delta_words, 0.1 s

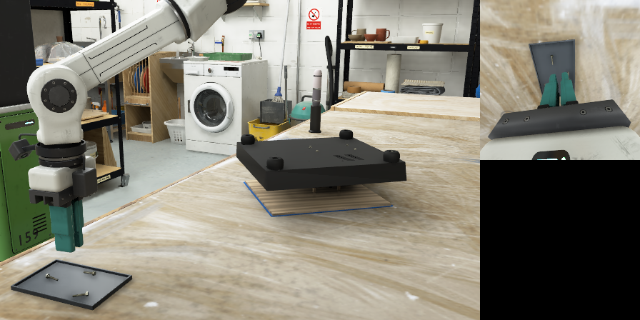R -258 310 694, -1 100 0, 29 0 96, 10. Base. Camera 375, 0 26 97, 100 0 0

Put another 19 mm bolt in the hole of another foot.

R left 17 down 8 near 8 tipnear 1 cw 6 tipright 3
